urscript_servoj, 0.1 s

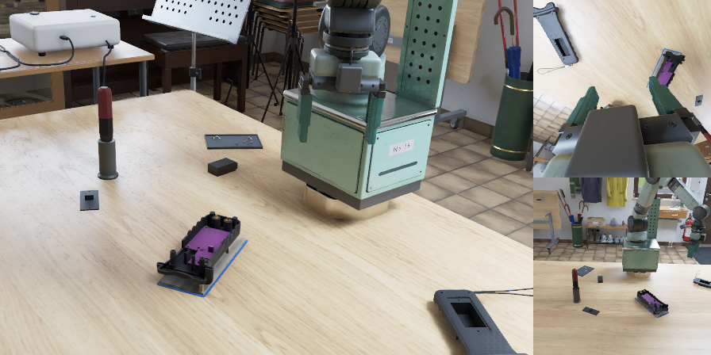R joints -18 23 30 109 -15 52 -1, 328 261 1068, 0 -1 -100, 83 -56 0, 92. Camera 1019 914 1405, -59 -70 -40, -78 63 6
servoj([-0.3104, 0.4089, 0.5252, 1.8944, -0.2622, 0.9082, -0.0157])
rq_move(4)

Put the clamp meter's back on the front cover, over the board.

servoj([-0.4245, 0.4638, 0.5326, 1.8606, -0.2960, 0.8964, 0.1183])
